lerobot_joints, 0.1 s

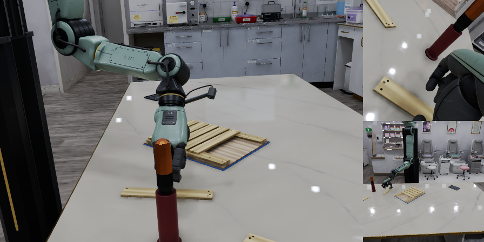R joints 31 -2 84 -36 -71 77, 390 -305 47, 1 1 -100, -16 -99 -1, 29, tips 22 23 129, 22 90 130, 8 52 89, -13 48 79. Torso joints 814. Base. Camera 398 -1089 445, 0 95 -32, 100 -2 -5
{"j1.pos": 30.6, "j2.pos": -1.5, "j3.pos": 83.8, "j4.pos": -35.7, "j5.pos": -71.2, "j6.pos": 77.3, "grip.pos": 25, "thumb_x.pos": 21.7, "thumb_y.pos": 22.7, "thumb_z.pos": 128.9, "index_x.pos": 22.1, "index_y.pos": 89.6, "index_z.pos": 130.1, "middle_x.pos": 8.2, "middle_y.pos": 52.2, "middle_z.pos": 89.4, "ring_x.pos": -13.2, "ring_y.pos": 48.2, "ring_z.pos": 79.4, "t1.pos": 814.1, "forward.pos": 0.0, "left.pos": 0.0, "turn_left.pos": 0.0}

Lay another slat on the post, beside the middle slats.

{"j1.pos": 31.6, "j2.pos": -0.5, "j3.pos": 82.0, "j4.pos": -36.6, "j5.pos": -71.2, "j6.pos": 78.4, "grip.pos": 25, "thumb_x.pos": 21.6, "thumb_y.pos": 22.3, "thumb_z.pos": 128.6, "index_x.pos": 22.1, "index_y.pos": 89.6, "index_z.pos": 130.1, "middle_x.pos": 8.2, "middle_y.pos": 52.2, "middle_z.pos": 89.5, "ring_x.pos": -13.2, "ring_y.pos": 48.2, "ring_z.pos": 79.5, "t1.pos": 814.1, "forward.pos": 0.0, "left.pos": 0.0, "turn_left.pos": 0.0}
